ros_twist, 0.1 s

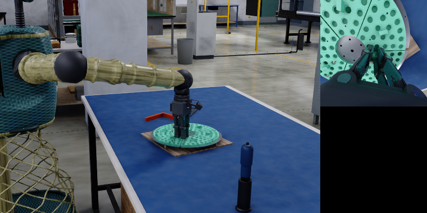R 636 -622 49, 0 0 -100, -78 -62 0, 13. Base. Camera -30 -2162 646, 33 90 -27, 94 -35 0

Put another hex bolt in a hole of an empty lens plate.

twist: {linear: {x: 0.001, y: -0.001, z: 0.009}, angular: {x: 0.00, y: 0.00, z: 0.00}}
gripper: {position: 0.021}
cmd_vel: {linear: {x: 0.000, y: 0.000}, angular: {z: 0.00}}
